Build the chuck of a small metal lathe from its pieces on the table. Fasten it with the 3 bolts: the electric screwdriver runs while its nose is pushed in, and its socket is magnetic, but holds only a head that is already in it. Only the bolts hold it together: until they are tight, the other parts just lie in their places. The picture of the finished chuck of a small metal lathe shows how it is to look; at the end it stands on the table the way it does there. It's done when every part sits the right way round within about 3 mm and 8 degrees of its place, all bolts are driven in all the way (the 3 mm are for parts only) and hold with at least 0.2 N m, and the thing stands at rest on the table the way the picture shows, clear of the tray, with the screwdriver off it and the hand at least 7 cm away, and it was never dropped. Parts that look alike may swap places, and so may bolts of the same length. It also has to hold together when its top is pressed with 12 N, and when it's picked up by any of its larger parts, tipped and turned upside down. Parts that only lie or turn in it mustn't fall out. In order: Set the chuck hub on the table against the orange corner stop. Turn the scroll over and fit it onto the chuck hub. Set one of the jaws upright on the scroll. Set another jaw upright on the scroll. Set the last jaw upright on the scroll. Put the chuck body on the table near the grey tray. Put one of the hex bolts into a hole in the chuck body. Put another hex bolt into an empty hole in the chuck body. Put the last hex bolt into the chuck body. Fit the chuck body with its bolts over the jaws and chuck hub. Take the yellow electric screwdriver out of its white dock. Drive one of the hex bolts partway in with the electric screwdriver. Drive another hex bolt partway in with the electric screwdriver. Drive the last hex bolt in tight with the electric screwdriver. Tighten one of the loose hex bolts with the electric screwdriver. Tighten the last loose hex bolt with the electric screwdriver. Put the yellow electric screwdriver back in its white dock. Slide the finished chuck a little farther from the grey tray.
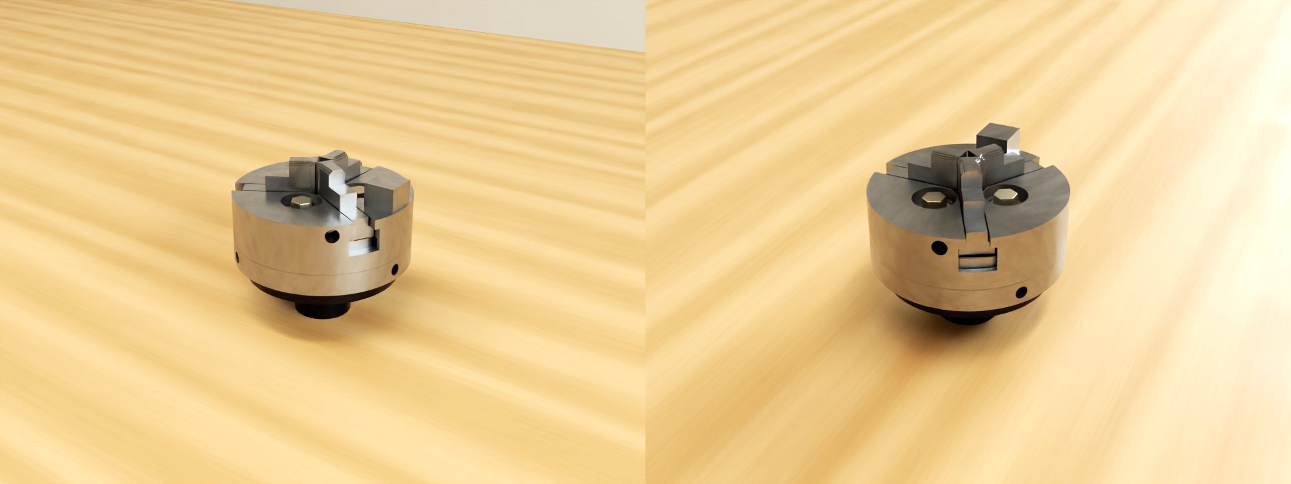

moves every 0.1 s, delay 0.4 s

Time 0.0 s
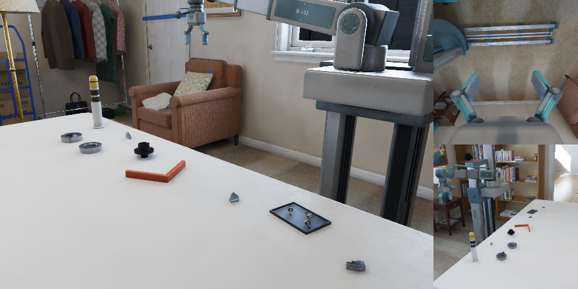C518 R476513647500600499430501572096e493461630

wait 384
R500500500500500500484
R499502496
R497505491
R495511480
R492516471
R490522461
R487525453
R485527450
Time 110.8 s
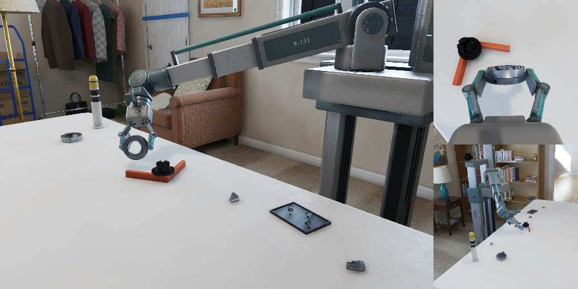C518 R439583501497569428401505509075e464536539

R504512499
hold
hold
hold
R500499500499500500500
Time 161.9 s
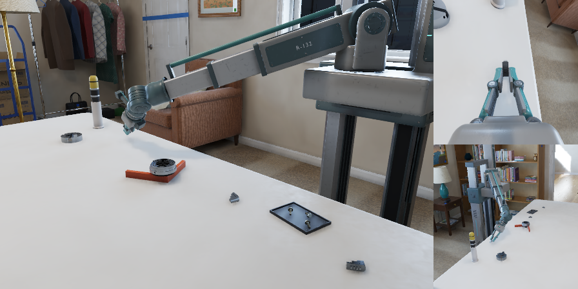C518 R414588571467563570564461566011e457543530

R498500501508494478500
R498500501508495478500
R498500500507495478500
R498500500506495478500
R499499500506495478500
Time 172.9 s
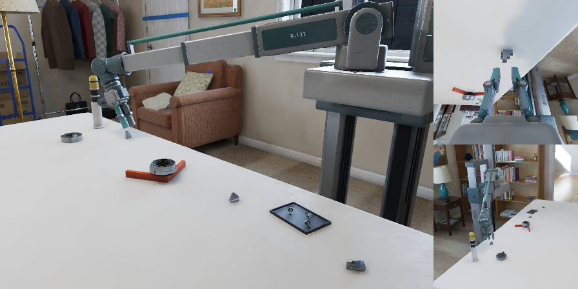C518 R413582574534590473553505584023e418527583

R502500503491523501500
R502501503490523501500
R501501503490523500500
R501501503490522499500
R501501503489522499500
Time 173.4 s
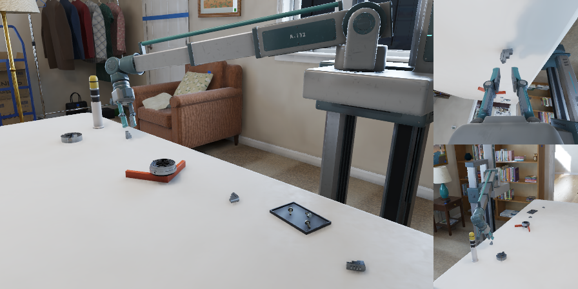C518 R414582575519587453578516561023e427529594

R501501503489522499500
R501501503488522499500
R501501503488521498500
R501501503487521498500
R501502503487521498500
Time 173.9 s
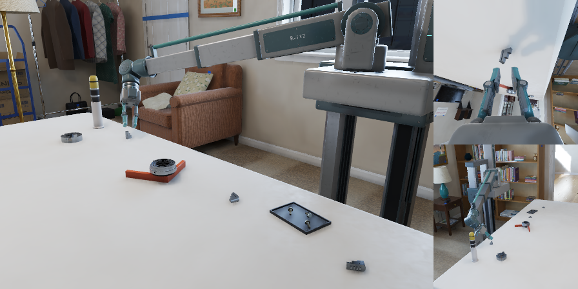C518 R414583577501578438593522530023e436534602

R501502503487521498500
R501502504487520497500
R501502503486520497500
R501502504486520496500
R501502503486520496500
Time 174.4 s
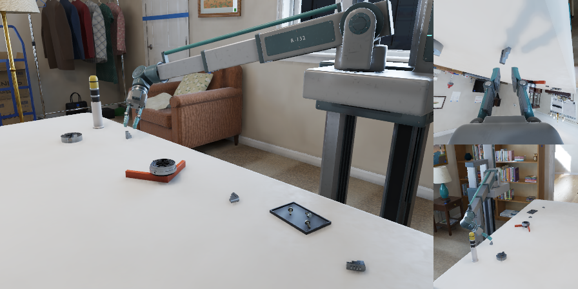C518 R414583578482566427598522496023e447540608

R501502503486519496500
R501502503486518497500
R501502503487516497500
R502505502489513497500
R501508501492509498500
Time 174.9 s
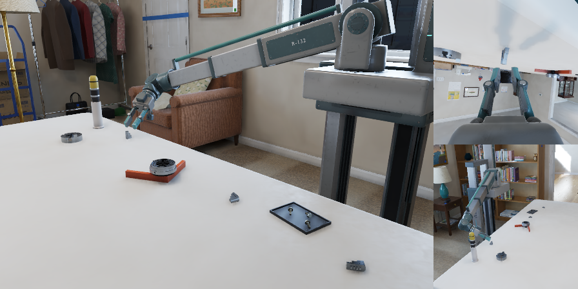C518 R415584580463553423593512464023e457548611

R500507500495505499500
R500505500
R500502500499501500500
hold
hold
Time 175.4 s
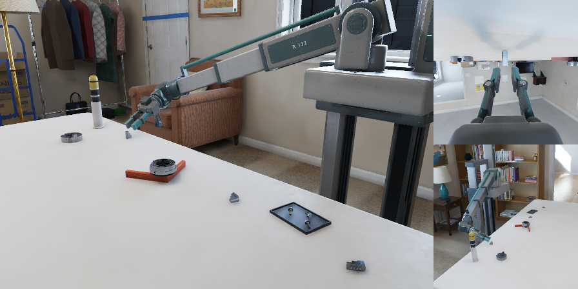C518 R415586581450542424584501446023e464554611

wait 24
R499503499
R498508497500499500500
R497512496
R496513496
R497512497500499500500
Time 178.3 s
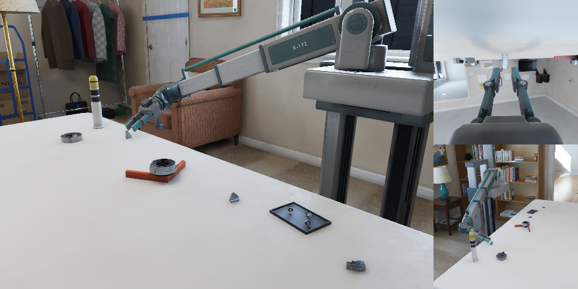C518 R415587581449541424583501445023e464555611

R498510498
R499507499
hold
hold
R500500500500500499478
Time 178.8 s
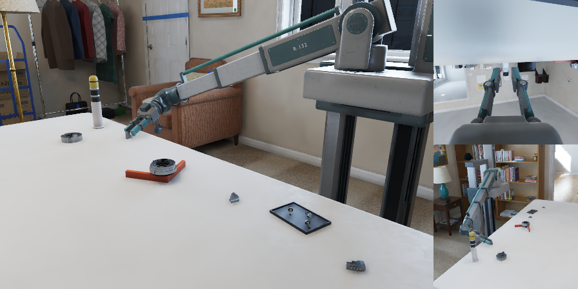C518 R414592580450541424584501446023e462560610

hold
hold
hold
hold
hold
hold
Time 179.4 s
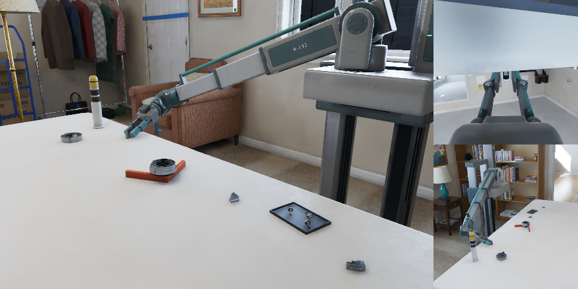C518 R414593579451541424584500446014e462560610

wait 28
R500498500
R500491500
R502485497500499499500
R504481488501497495500
R508482477502494491500
R511486467503492485500
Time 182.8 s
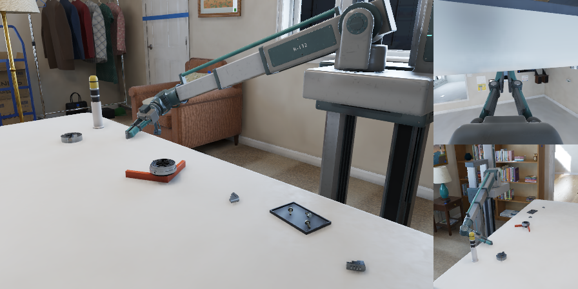C518 R414592579451542424584500446007e462560610

R514491460505490482500
R516493457506490480500
R517494456507490479500
R518494456508492479500
R519493456510492479500
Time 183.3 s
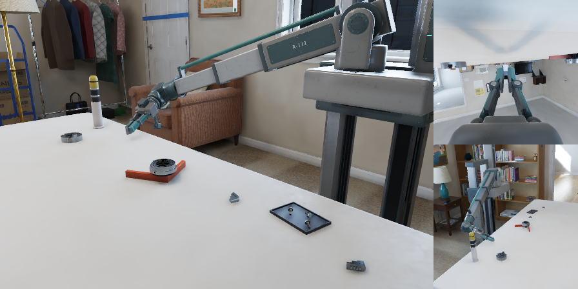C518 R416586572461548422587491451007e459550603

R520494455511493480500
R520494455513494480500
R519494455514495481500
R518494456515496481500
R518494455516496482500
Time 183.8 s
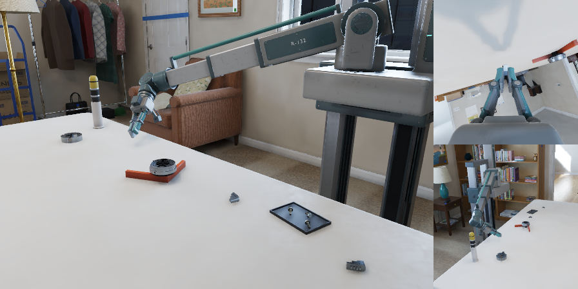C518 R424583553488565425587470460007e452539584

R518493454517497484500
R518492453518497485500
R518492453519498486500
R517492453520499487500
R517492452521500489500
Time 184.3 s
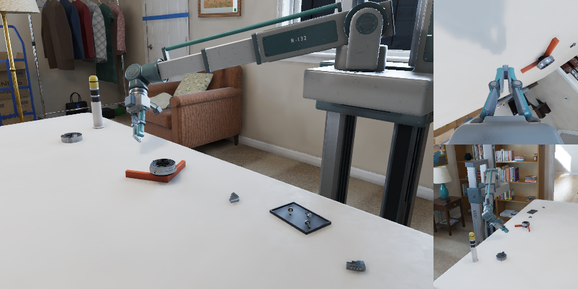C518 R432581534513579440579455458007e448530559

R516493452522501490500
R516493452522501492500
R517493452523502494500
R518493453523502495500
R517492454523503497500
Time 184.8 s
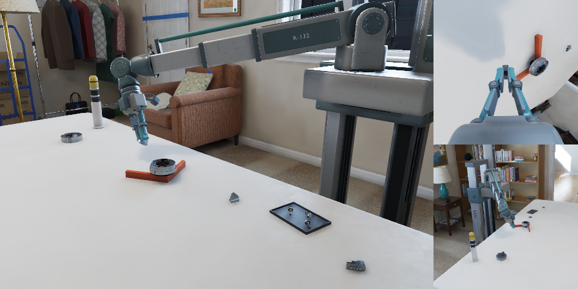C518 R439578515530589465571455446007e447522529

R516492456523503499500
R517492457523504501500
R517493459523504502500
R516494461521504504500
R513497465518503504500
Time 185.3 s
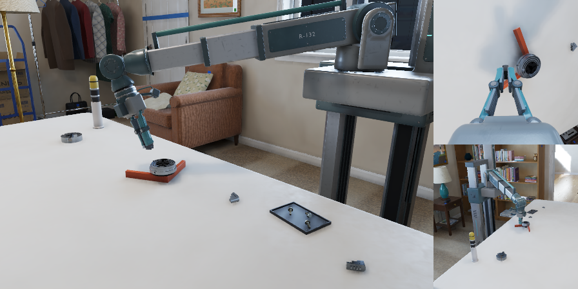C518 R446575495537593495566470431007e451518497

R509501474513502504500
R506504484
R503504492503500501500
R501502497501500500500
hold
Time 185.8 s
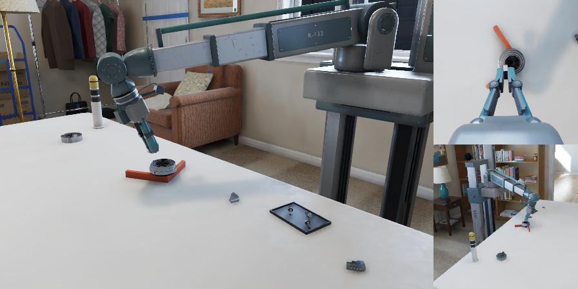C518 R453572479534592522563495422007e458517471

hold
hold
hold
hold
hold
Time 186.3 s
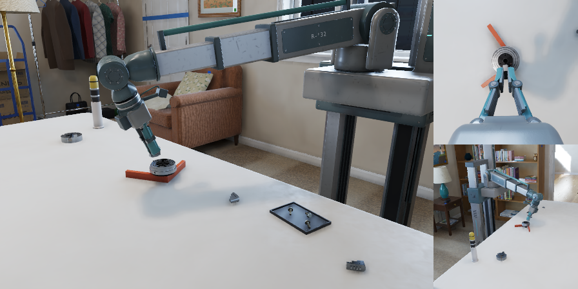C518 R454573476533591526562500422007e459518468

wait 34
R500501500
R501504501500500501500
R501507501499500502500
R502509501498500502500
R501509501498500502500
hold
hold
R500500500500500501500
hold
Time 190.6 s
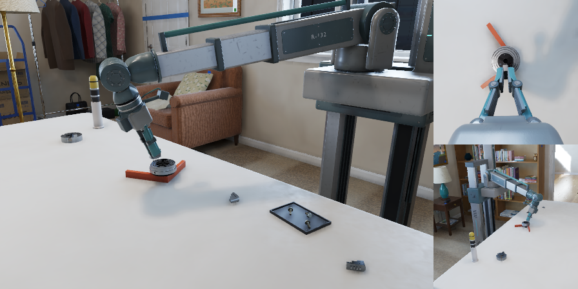C518 R454576476531592525562500422007e461519469

hold
hold
hold
hold
R500501500
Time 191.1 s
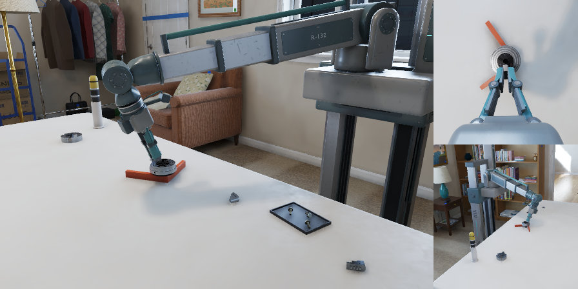C518 R454577476530592524563501422007e461520470

R501503500499500500500
R501505501499500501500
R501506501
R501505501499500501500
hold
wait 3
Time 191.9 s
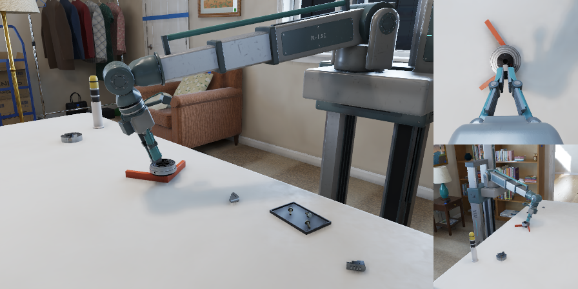C518 R454579476529593523563500422007e462521470

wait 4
R500501500
hold
R500502500
hold
R500502500
hold
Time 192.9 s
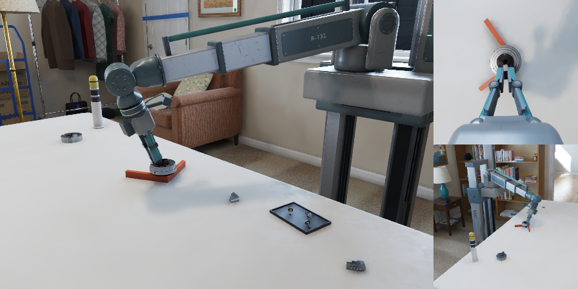C518 R455579476529593523563500422007e462521471

R500502501
R499502502
R500501502
R500501501
R501501500
R501501500
R501501500501500500500
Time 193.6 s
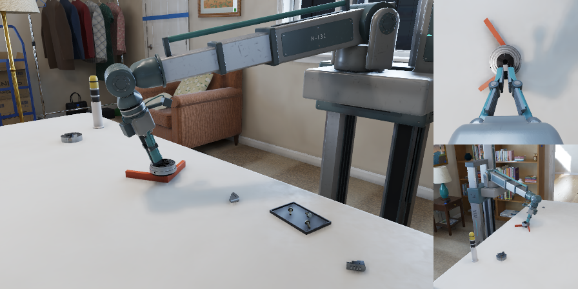C518 R454579477529593523563500422007e462522471

R501501501501500499500
R501501501502500498500
hold
R500501500502500498500
R500500500502500497500
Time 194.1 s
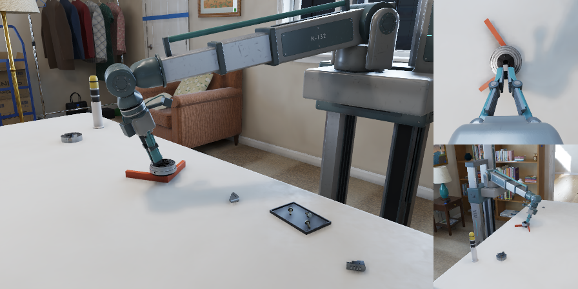C518 R455579477529593524563501422007e462522471

R500500500
R500501500
R500501500
R500501499
R499501499
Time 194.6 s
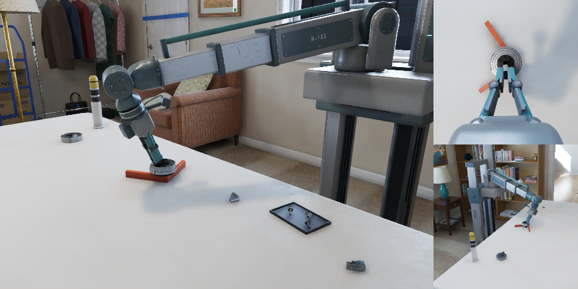C518 R455580477532591526563500422007e461523470

R499502499
hold
R500502500
hold
hold
hold
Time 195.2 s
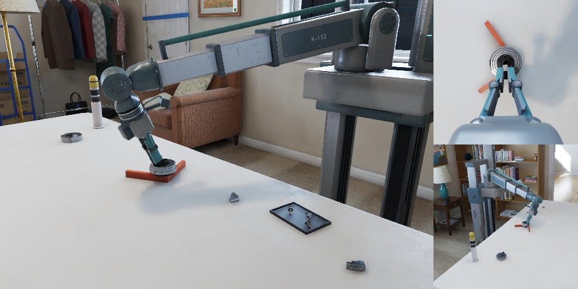C518 R455580477532591526563500422007e460524469

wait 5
R500502500500500500514
R500502500500500500510
hold
hold
R500499500
R499496500
R499491499500500500540
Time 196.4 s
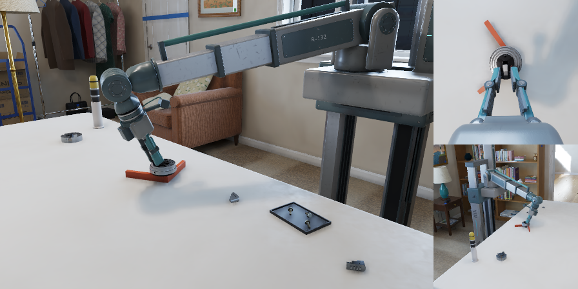C518 R455581477533591526563500422016e460524469

R498484499500500500540
R497479498500500500540
R496477498500500500540
R496479497500500500530
R498486497
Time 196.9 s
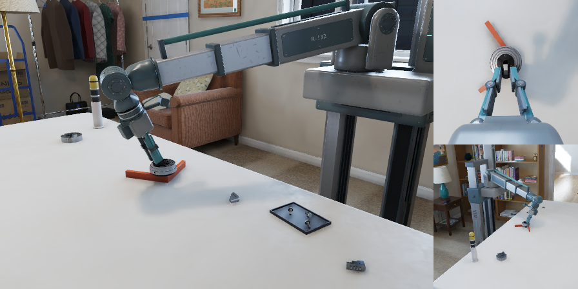C518 R454577476532591526563500422023e460522469

R499493498
hold
hold
hold
hold
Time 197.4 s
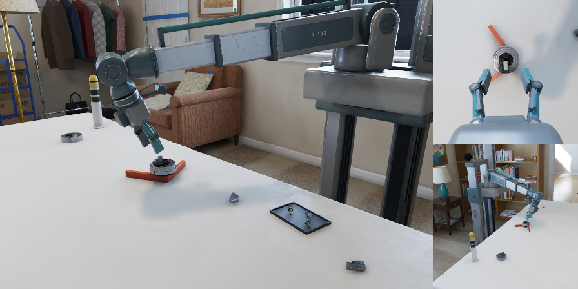C518 R453571475532591526563500422060e459515468

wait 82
R500500500500500500518
R501499500499498500500
R502497500498495499500
R503493499497491498500
R505489498495486497500
R506486497494482497500
R508485496492479496500
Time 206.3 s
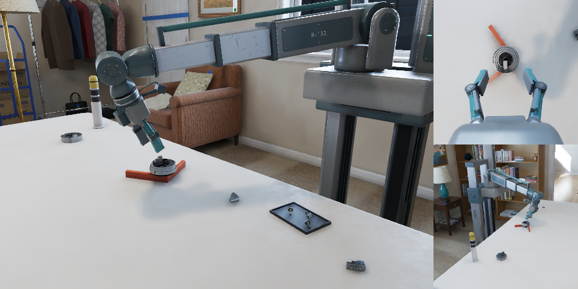C518 R453570475532591526565499424078e459515468

R508486496492478496500
R508488496492478496500
R508491497492478496500
R509494497493478496500
R509496497493477495500
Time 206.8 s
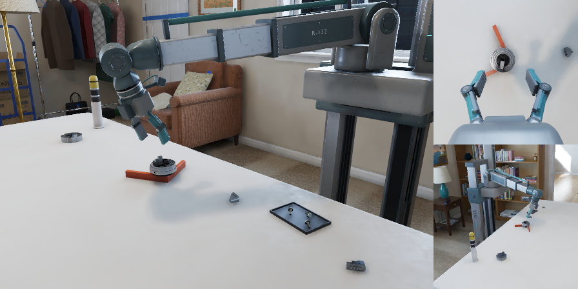C518 R456565474530592525581490442078e463510468

R509497496493477495500
R509498496492477496500
R509499497492478496500
R509499497493478496500
R508499497493478496500
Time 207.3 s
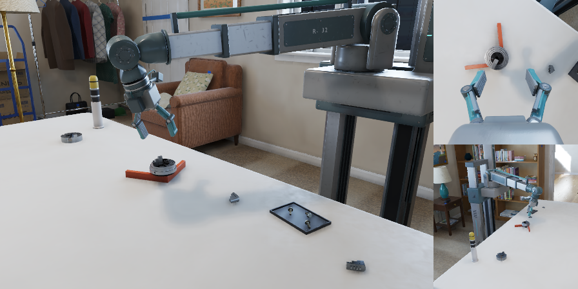C518 R459562472527593525595479476078e467507467

R508500497493477496500
R509500497493477496500
R509501497493477496500
R508501496493477496500
R508501496493477496500
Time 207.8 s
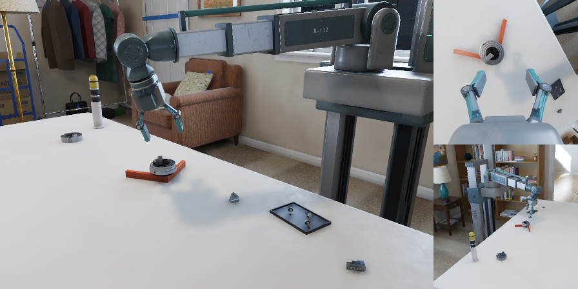C518 R463562471525594523596473507078e472506467

R508501496494477496500
R509501496494477496500
R509502496494477496500
R509502496494477496500
R509502497494477497500
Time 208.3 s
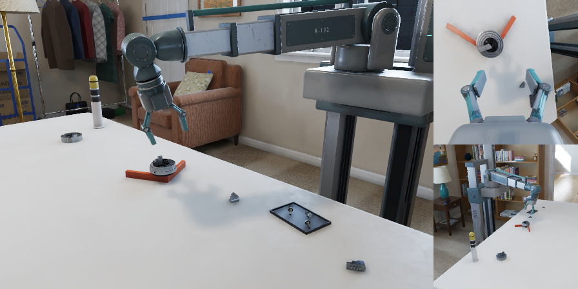C518 R467562469522595522584470544078e477506466

R509502497494477497500
R509502497494477497500
R508502497494477496500
R508502497494477496500
R508502497494477496500
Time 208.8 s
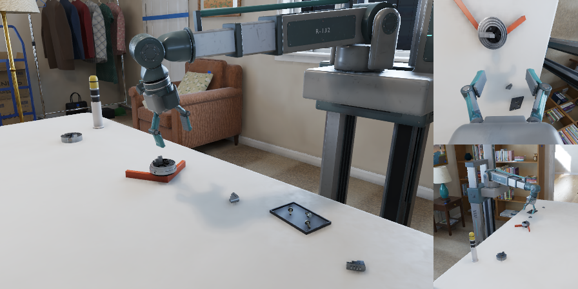C518 R471563467520596521563471572078e482506465

R508502496494477497500
R508502496494477497500
R508501496494477497500
R509501496495477497500
R509502496495477497500
